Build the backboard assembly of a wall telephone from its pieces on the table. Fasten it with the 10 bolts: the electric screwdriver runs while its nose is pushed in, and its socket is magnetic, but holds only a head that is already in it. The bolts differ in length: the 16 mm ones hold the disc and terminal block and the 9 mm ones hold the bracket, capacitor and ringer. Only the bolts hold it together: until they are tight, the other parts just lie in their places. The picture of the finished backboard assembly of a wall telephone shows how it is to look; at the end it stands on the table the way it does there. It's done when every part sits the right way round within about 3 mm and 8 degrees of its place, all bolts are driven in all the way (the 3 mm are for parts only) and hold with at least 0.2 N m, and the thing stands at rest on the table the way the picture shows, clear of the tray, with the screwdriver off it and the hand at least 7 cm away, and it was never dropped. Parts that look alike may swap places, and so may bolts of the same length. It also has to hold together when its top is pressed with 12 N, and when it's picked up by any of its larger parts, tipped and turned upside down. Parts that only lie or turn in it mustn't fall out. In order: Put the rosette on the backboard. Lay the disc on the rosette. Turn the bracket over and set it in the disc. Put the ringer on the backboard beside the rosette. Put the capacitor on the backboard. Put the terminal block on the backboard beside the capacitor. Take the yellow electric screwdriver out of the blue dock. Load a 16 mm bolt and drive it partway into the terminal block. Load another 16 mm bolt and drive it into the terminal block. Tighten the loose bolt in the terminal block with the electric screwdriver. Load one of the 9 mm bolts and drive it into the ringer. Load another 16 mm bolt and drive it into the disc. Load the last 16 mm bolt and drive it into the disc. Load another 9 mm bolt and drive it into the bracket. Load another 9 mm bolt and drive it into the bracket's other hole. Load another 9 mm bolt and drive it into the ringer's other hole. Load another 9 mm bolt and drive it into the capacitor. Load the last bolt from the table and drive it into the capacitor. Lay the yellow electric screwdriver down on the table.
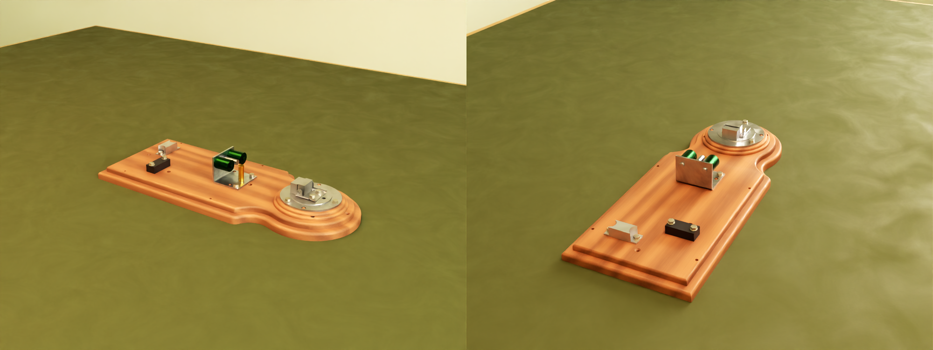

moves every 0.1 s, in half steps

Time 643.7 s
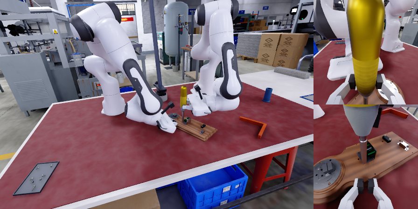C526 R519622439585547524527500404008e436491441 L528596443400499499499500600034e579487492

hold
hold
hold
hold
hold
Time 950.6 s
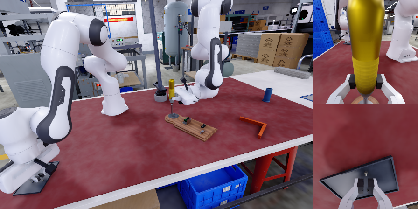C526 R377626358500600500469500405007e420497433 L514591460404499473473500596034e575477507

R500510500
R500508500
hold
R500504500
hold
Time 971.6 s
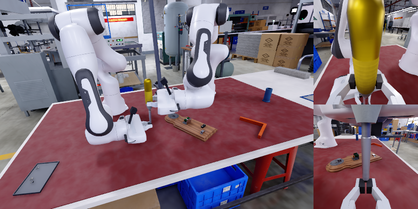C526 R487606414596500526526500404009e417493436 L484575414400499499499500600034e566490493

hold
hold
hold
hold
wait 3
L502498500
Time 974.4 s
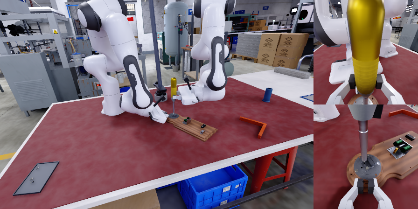C526 R508620460585546524527500404008e442483452 L517590463400499499499500600034e578478504

hold
L500500500
hold
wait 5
L500498500
hold
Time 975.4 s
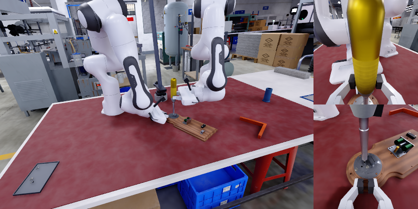C526 R508621460585547524527500404008e442483452 L516591463400499499499500600034e577478503

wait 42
L500500500
hold
L498502502
L498502500
L498504500
Le490504499
L500504500
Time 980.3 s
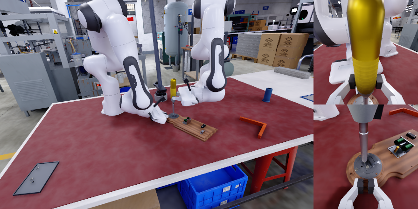C526 R508621460585547524527500404008e442483452 L516592463400499499499500600034e576479503

L500504500
L500504500
L500502500
L500502500
L500502500
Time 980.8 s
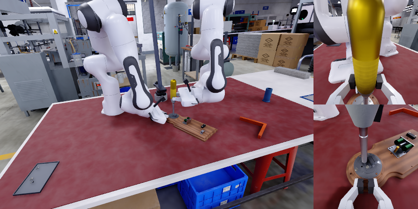C526 R508621460585547524527500404008e442483452 L516593463400499499499500600034e576480502

hold
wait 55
L502500500
hold
L500502500
L498502500
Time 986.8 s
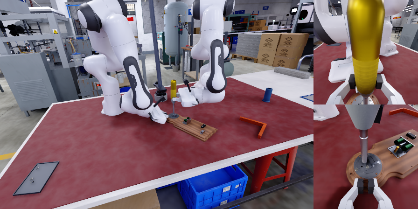C526 R508621460585547524527500404008e442483452 L516593463400499499499500600034e576480501

L500502500
L500504500
hold
hold
L500504500
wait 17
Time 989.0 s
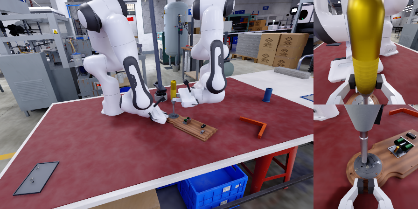C526 R508621460585547524527500404008e442483452 L516594463400499499499499600034e575480501

hold
hold
hold
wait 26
L500504500
hold
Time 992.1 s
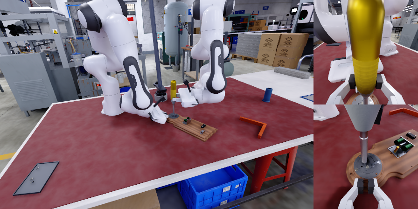C526 R508621460585547524527500404008e442483452 L516594463400499499499499600034e575480501

hold
L500506500
hold
hold
hold
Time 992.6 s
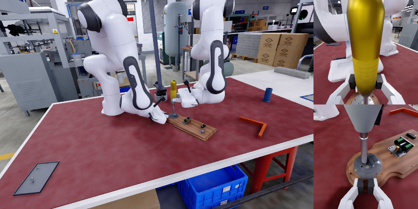C526 R508621460585547524527500404008e442483452 L516594463400499499499499600034e575481501

hold
hold
hold
hold
hold
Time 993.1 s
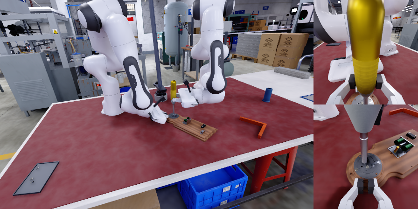C526 R508621460585547524527500404008e442483452 L516594463400499499499499600034e575481501

hold
hold
hold
hold
hold
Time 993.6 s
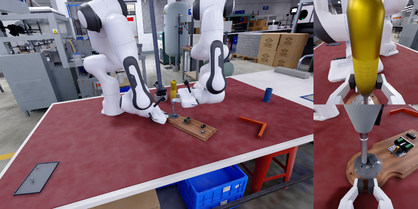C526 R508621460585547524527500404008e442483452 L516594463400499499499499600034e575481501

hold
hold
hold
hold
hold
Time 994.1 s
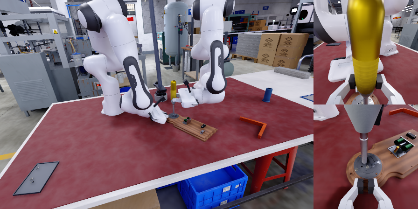C526 R508621460585547524527500404008e442483452 L516594463400499499499499600034e575481501

hold
hold
hold
hold
hold
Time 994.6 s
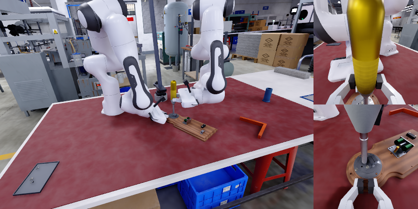C526 R508621460585547524527500404008e442483452 L516594463400499499499499600034e575481501

hold
hold
hold
hold
hold
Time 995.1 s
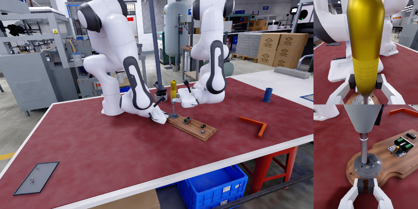C526 R508621460585547524527500404008e442483452 L516594463400499499499499600034e575481501

hold
L500504500
hold
hold
hold
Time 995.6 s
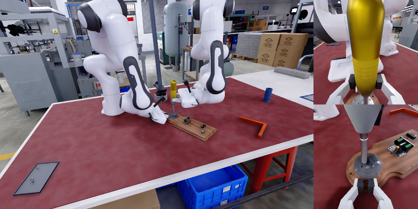C526 R508621460585547524527500404008e442483452 L516594463400499499499499600034e575481501

hold
hold
hold
hold
hold
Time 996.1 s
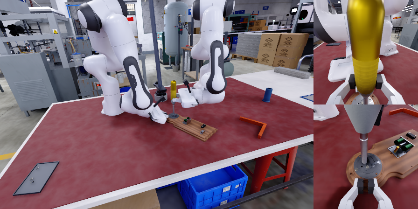C526 R508621460585547524527500404008e442483452 L516594463400499499499499600034e575481501

hold
hold
hold
hold
hold
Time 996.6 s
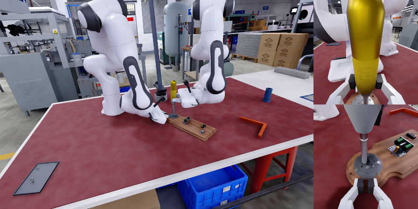C526 R508621460585547524527500404008e442483452 L516594463400499499499499600034e575481500

hold
hold
hold
hold
hold
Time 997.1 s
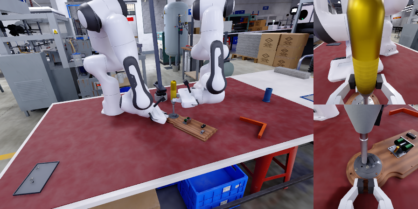C526 R508621460585547524527500404008e442483452 L516594463400499499499499600034e575481500

hold
hold
hold
hold
hold
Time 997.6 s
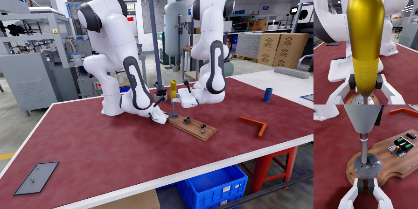C526 R508621460585547524527500404008e442483452 L516594463400499499499499600034e575481500

hold
hold
hold
hold
hold
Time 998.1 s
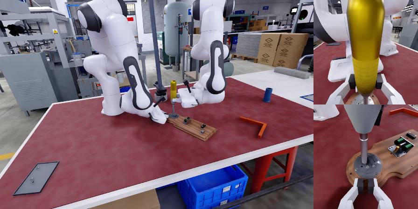C526 R508621460585547524527500404008e442483452 L516594463400499499499499600034e575481500

hold
hold
hold
hold
hold
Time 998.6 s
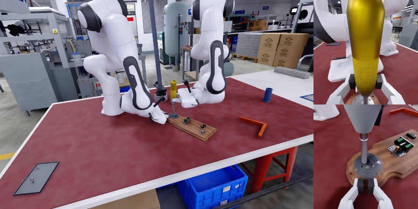C526 R508621460585547524527500404008e442483452 L516594463400499499499499600034e575481500

hold
hold
R502500498
R502496494500504502500
R503492486498508504500
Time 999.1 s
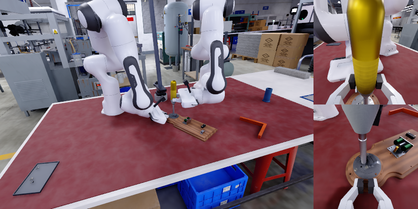C526 R508621459585547524527500404008e442483452 L516594463400499499499499600034e575481500

R508488473498512506500 L500504500
R516490463498518508500
R528494456499522510500
R536500458499524512500 L500504500
R536506466499520510500
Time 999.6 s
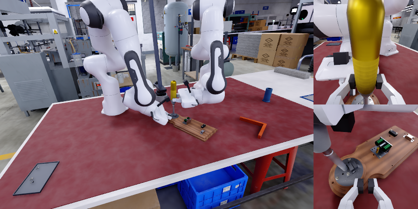C526 R514619450584554508509501400008e443481456 L516594463400499499499499600034e575481500

R531512476498516508500
R521514487498510504500 L500504500
R512512493
R504508498500502502500
R500504498
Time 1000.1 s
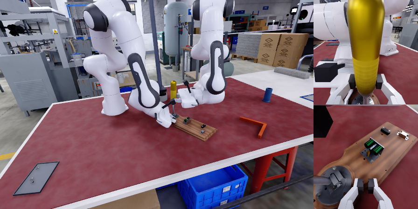C526 R519622446582558501501500400008e447484454 L516594463400499499499500600034e575481500

L500504500
R498504500
hold
hold
R500502500
